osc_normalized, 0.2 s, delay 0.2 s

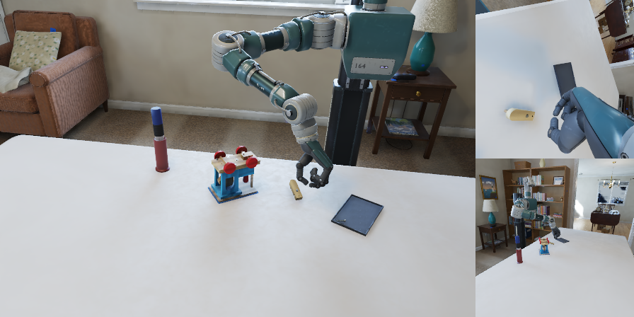R 516 -176 58, 35 -29 -89, 0 95 -30, 0, tips 18 38 106, 19 56 108, 6 43 73, -10 40 64, -21 39 58. Base. Camera 1397 -248 662, -85 -12 -51, -15 99 1

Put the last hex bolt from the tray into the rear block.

[0.051, 0.080, 0.018, 0.007, 0.093, 0.318, 1.00, 0.000, 0.000, 0.000, 0.000, 0.000, 0.000, 0.000, 0.000, 0.000, 0.000, 0.000, 0.000, 0.000, 0.000, 0.000, 0.000, 0.000, 0.000]
